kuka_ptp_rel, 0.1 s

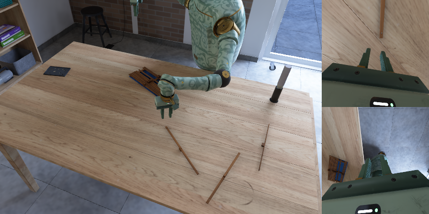R joints 122 60 -87 104 153 -133 -59, 490 -320 267, 1 0 -100, -45 -89 0, 27. L joints 61 55 -33 73 107 -126 -48, 549 495 57, 0 -1 -100, 99 -10 0, 29. Torso joints 217. Base. Camera 863 1333 948, -23 -69 -68, -95 31 1

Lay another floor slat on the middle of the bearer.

L: PTP_REL {A1 2.03, A2 -0.78, A3 0.46, A4 -5.94, A5 -2.30, A6 0.87, A7 -1.91}
